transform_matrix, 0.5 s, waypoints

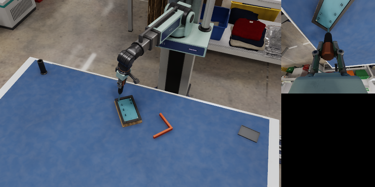R 571 -195 219, -9 -18 -98, 95 -30 -3, 27. Base. Camera 1595 255 1390, -63 -21 -75, -32 95 1
matrix: 0.289 0.953 -0.094 0.571 0.936 -0.302 -0.184 -0.195 -0.203 -0.035 -0.979 0.219; gripper: 0.027
base: 0.000 0.000 0.000

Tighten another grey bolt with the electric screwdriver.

matrix: 0.260 0.947 -0.188 0.589 0.863 -0.315 -0.395 -0.152 -0.433 -0.059 -0.899 0.211; gripper: 0.000
